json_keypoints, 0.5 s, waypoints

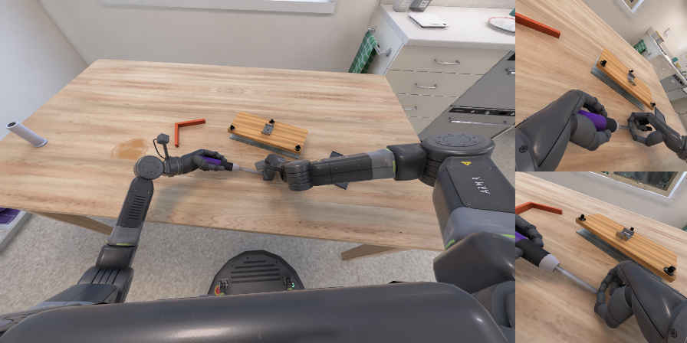R 450 -51 -3, 5 38 -93, 100 -9 1, 0, tips 17 39 106, 19 52 108, 7 44 66, -10 42 58, -22 41 53. L 465 100 52, -18 -93 -33, -93 6 36, 23, tips 15 -26 124, 23 -64 125, 6 -64 125, -11 -43 56, -22 -42 51. Base. Head -3 53. Camera 106 -4 560, 53 -4 -84, -6 -100 1
{"right": {"points": [444.3, -96.3, 108.1, 439.9, -50.3, -3.1, 459.8, -52.0, -2.8], "thumb": [17.4, 39.0, 106.1], "index": [19.1, 51.7, 108.2], "middle": [6.7, 44.4, 65.8], "ring": [-10.5, 41.7, 58.5], "little": [-21.7, 40.5, 53.0]}, "left": {"points": [486.7, 210.7, 91.1, 444.7, 100.7, 59.4, 484.5, 98.3, 43.9], "thumb": [14.6, -26.2, 124.3], "index": [23.2, -63.5, 125.2], "middle": [6.3, -64.4, 124.9], "ring": [-10.6, -43.1, 56.0], "little": [-22.0, -41.8, 50.8]}, "base": [0.0, 0.0, 0.000], "head": [-0.059, 0.922]}

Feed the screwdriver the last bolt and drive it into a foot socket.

{"right": {"points": [445.2, -94.4, 108.7, 440.4, -48.4, -2.5, 460.4, -50.0, -2.1], "thumb": [18.6, 42.3, 104.0], "index": [20.1, 48.8, 106.0], "middle": [6.7, 44.5, 65.8], "ring": [-10.6, 41.9, 58.3], "little": [-21.5, 40.4, 53.2]}, "left": {"points": [485.7, 208.2, 92.9, 450.8, 99.1, 54.3, 478.2, 95.9, 48.9], "thumb": [16.1, -51.3, 116.3], "index": [20.9, -49.9, 121.0], "middle": [6.0, -54.6, 121.0], "ring": [-10.3, -42.7, 55.6], "little": [-21.4, -41.3, 51.4]}, "base": [0.0, -0.1, 0.000], "head": [-0.063, 0.923]}
